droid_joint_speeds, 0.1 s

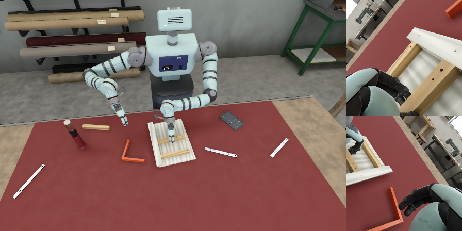R joints 21 77 4 122 99 -86 43, 472 -338 171, 0 0 -100, 94 34 0, 45, tips 13 10 104, 20 68 105, 6 68 105. L joints 73 9 -63 81 57 -114 118, 533 -80 28, 1 4 -100, -100 -9 -1, 16, tips 13 -25 104, 20 -53 105, 6 -53 105. Torso joints 181. Base. Camera 1180 -180 981, -65 11 -75, 16 99 1

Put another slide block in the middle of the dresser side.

[0.01, 0.00, -0.01, -0.01, 0.00, 0.00, -0.01, 0.44, 0.000, 0.000, 0.000, 0.000, 0.000, 0.000, 0.000, 0.000, 0.000, 0.01, 0.00, 0.02, -0.01, 0.01, -0.01, -0.01, 1.00, 0.000, 0.000, 0.000, 0.000, 0.000, 0.000, 0.000, 0.000, 0.000, 0.000, 0.000, 0.000, 0.00]
